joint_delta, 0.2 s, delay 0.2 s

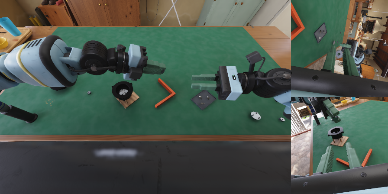R joints 75 78 -57 125 -35 31 -75, 439 -181 187, 24 94 -24, 97 -25 -1, 29. L joints 113 38 -88 117 -92 21 78, 473 -52 215, 16 -92 -35, -6 -36 93, 17. Torso joints 357. Head 0 59. Camera 199 0 482, 51 0 -86, 0 -100 0

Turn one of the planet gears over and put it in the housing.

R360481565417765565363500 L356373604427245497850495 T499
